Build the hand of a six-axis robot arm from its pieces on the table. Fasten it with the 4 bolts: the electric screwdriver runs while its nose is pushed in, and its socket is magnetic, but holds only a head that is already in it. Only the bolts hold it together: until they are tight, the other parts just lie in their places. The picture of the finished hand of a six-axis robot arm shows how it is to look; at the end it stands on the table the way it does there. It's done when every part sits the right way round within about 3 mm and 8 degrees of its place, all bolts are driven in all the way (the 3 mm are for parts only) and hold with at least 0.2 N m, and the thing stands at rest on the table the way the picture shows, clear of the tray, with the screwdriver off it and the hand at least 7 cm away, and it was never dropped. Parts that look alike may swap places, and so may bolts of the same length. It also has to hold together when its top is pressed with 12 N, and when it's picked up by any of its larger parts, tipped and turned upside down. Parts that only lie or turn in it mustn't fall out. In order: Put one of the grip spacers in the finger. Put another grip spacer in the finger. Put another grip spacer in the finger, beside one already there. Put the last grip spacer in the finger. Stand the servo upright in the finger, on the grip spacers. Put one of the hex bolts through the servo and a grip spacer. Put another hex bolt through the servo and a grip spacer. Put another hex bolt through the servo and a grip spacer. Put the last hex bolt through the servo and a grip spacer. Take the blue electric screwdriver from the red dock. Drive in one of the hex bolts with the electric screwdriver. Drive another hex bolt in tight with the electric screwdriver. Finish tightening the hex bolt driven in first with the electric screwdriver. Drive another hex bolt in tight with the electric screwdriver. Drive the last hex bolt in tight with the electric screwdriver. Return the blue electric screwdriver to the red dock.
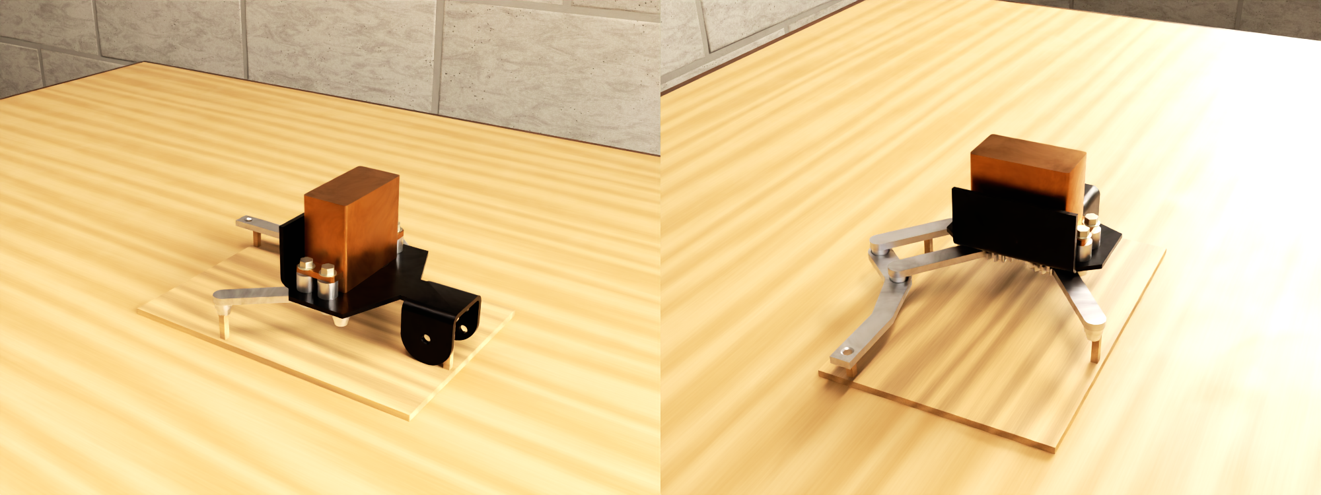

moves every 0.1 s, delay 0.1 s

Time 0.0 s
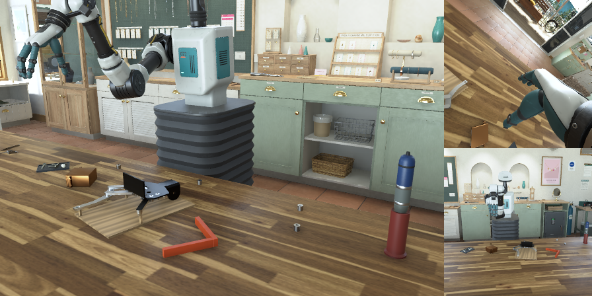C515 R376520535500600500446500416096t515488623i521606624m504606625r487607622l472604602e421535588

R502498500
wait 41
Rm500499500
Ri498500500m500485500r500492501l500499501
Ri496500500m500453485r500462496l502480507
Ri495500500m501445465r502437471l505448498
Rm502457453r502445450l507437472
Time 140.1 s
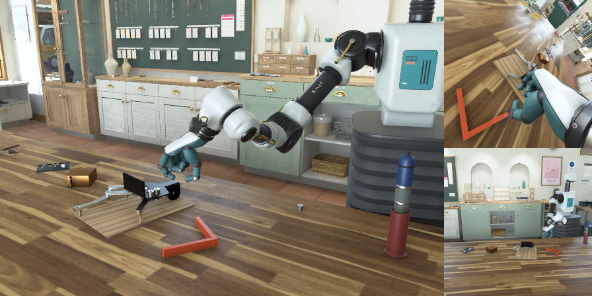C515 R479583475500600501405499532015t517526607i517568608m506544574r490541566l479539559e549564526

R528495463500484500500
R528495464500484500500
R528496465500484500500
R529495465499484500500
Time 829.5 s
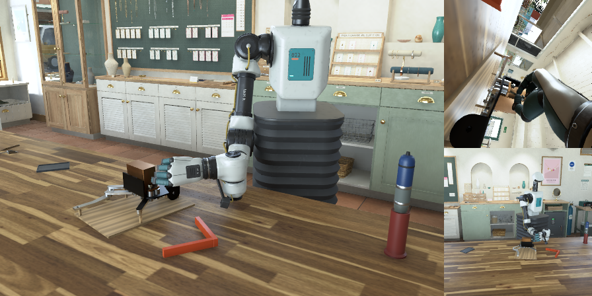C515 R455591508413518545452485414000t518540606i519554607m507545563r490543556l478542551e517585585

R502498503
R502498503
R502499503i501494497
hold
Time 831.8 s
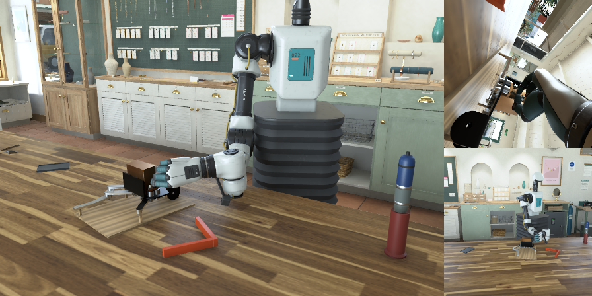C515 R454592508414520547451493413000t518539606i519554607m507545563r490543556l478542551e517585584

R499499499502500498500
R500499500501500499500
R501499501
R501499501
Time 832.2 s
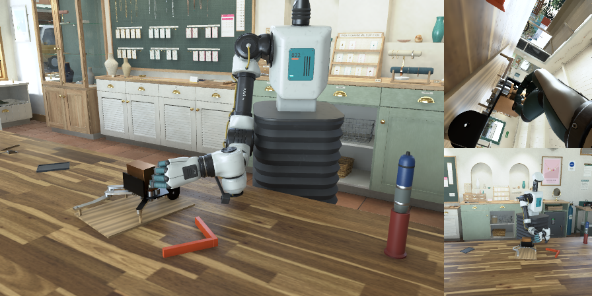C515 R454592507415522547451497413000t518539606i519554607m507545563r490543556l478542551e517585583

hold
R501500501
hold
R501498500
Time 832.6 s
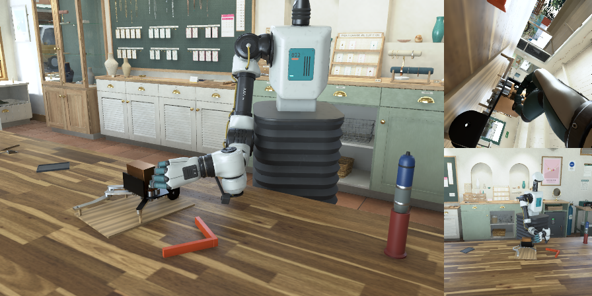C515 R454593508415522547451497413000t518539606i519554607m507545563r490543556l478542551e517585583

hold
hold
hold
hold
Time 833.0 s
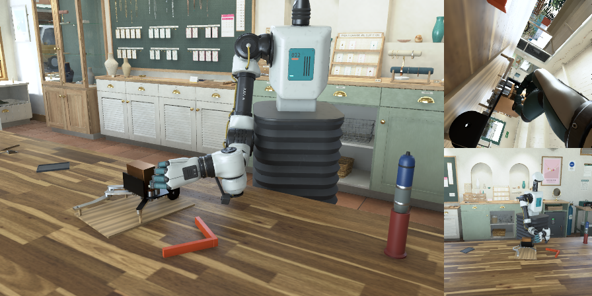C515 R454593507415522547451497413000t518539606i519554607m507545563r490543556l478542551e517585583

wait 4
Rt501504498i501496497
Rt500501499i500498499
Rt500499500i500501500
Rt500498500i500502500
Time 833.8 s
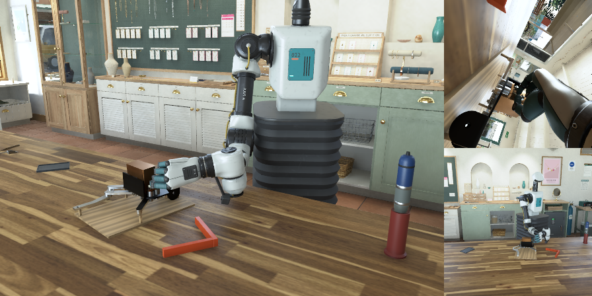C515 R454593507415522547451497413000t518539606i519554607m507545563r490543556l478542551e517585583

Rt500498500
hold
Rt500498500i499503500m500500501r500500501l500500501
Rt500498500
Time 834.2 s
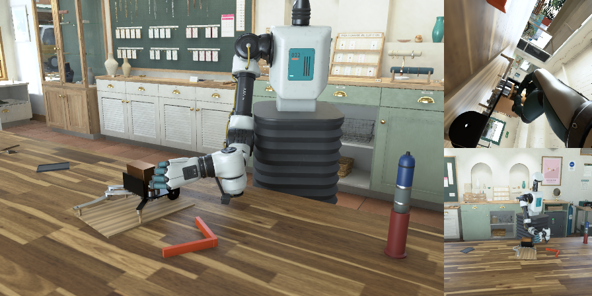C515 R454593507415522547451497413000t518537606i519557607m507545563r490543556l478542551e517585583

hold
Ri500501500m500500501r500499501l500499501
Rt500497500i500502500m500499502r500499501
R502498500i500503500m500499505r500500503l501498503
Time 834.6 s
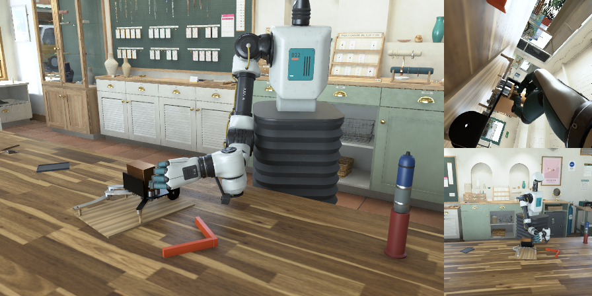C515 R454593507415522547451497413002t518535606i518559607m507545565r490542558l478541552e517585583

Rm500500506r500500504l501497503
R504498499m500500506r500499506l501498506
R506497497m500500505
R509496495r500498504
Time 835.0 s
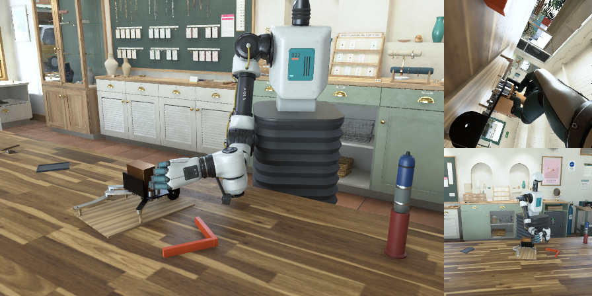C515 R455592506415522547451497413005t517533606i518562607m507544572r490541563l479539558e518584582

R510494494m499500502l500500502
R511488494
R510481494r500500501
R509474495m500500501
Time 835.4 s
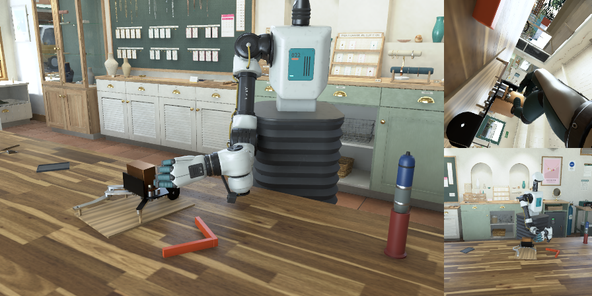C515 R459588504415522548451497413005t518533606i518562607m506544574r490540566l479539560e521584579

R507470495
R507471497
R506477498
R504484499
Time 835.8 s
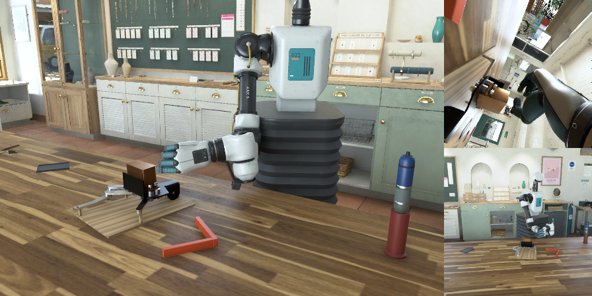C515 R461578502415522547451497413005t518533606i518562608m506544574r490540566l479539560e523582576

R502491500
R502495501
R501497501
hold
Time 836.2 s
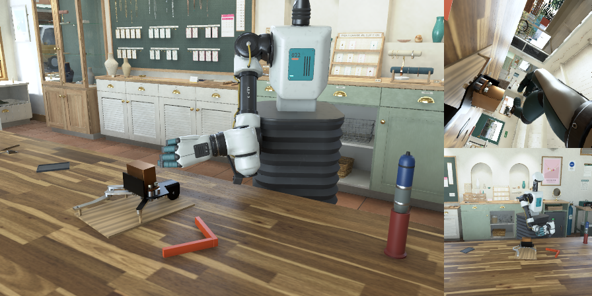C515 R462576502415522547451497413005t518533606i518562608m506544574r490540566l479539560e524582575

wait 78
Rt500499501i499500501
Rt500495506i499507509m500500508
Rt500482516i499522517m499506527
Rt500467518i502535516m498531546
Rt499465512i504535507m500553542
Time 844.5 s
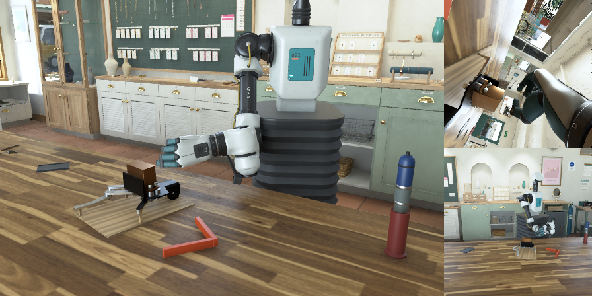C515 R462576502415522547451497413023t518522617i517577622m505545592r490540566l479539560e523582575

Rt499473502i503521499m501550523
Rt498486498i505509498m502532505
Rt498493498m501517499
Ri503501500m500509500
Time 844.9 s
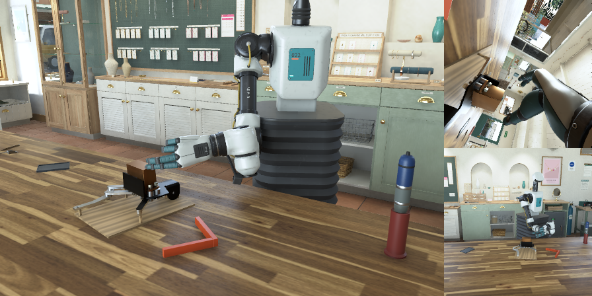C515 R462576502415522547451497413096t516490624i522606624m506599625r490540566l479539560e523582575

hold
Rm500502500
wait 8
R501497500
R502492500e500494499
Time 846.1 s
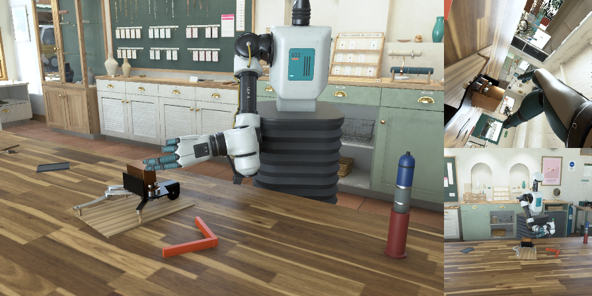C515 R462575502415522547451497413096t515488623i524606624m506606625r490540566l479539560e523582575

R502485500e500487500
R501477501e499478500
R501474501e499472501
R501470501e499467502
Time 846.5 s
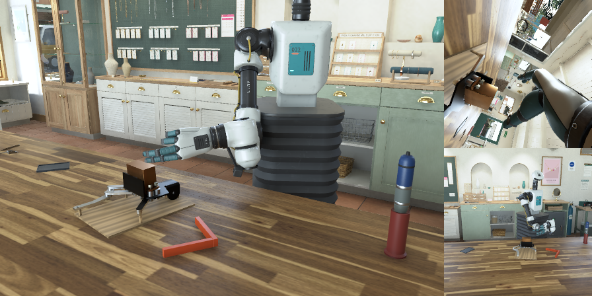C515 R462567501415522547451497413096t515488623i524606624m506606625r490540566l479539560e524574575

R501468501e499463502
R501466501e499459503
R501466501e499455504
R501466501e499452505
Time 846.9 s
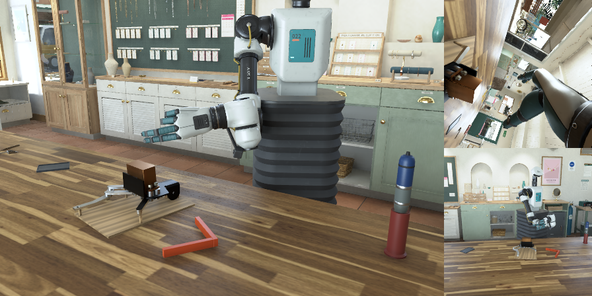C515 R462553501415522548451497413096t515488623i524606624m506606625r490540566l479539560e524562574

R501469501e499452506
R501474501e499453507
R501480501e499458508
R501486502e499465508
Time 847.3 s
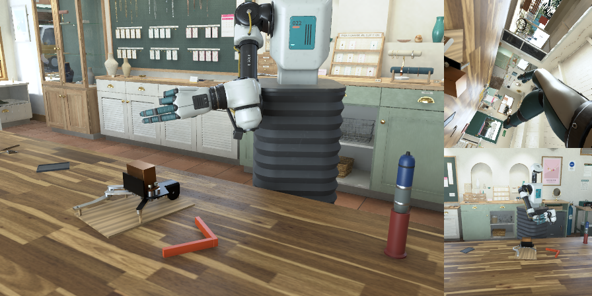C515 R462543501415522548451498413096t515488623i524606624m506606625r490540566l479539560e524551574

R501493502e499474507
Re499484506
hold
hold
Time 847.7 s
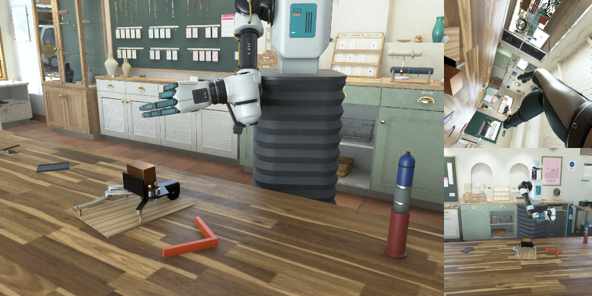C515 R462541502415522548451497413096t515488623i524606624m506606625r490540566l479539560e523544576

hold
hold
hold
hold
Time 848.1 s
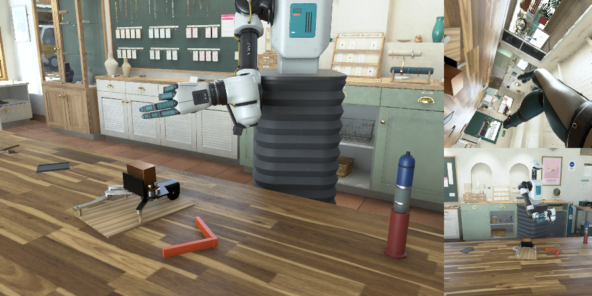C515 R462542501415522547451497413096t515488623i524606624m506606625r490540566l479539560e523545576

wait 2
R502497499500500499500
R504497495498500496500
R506496490495500492500t500503501i500497501m500497500
R508495485493500489500
